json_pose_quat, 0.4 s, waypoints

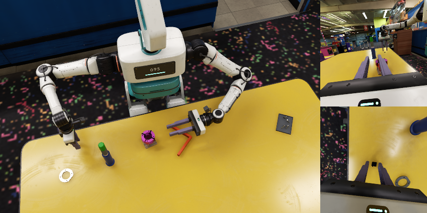R 324 -471 36, 0 0 -100, 100 7 0, 36. L 388 29 131, 14 -99 0, -99 -14 0, 34. Base. Camera 1045 -69 1379, -54 5 -84, 16 99 -5
{"right": {"position": [0.324, -0.471, 0.036], "rotation": [0.001, 0.681, 0.732, 0.002], "gripper": 0.036}, "left": {"position": [0.388, 0.029, 0.131], "rotation": [0.464, 0.534, -0.465, 0.533], "gripper": 0.034}, "base": [0.000, 0.000, 0.000]}

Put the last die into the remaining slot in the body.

{"right": {"position": [0.327, -0.468, 0.012], "rotation": [0.002, 0.678, 0.735, 0.002]}, "left": {"rotation": [0.464, 0.533, -0.465, 0.534]}}
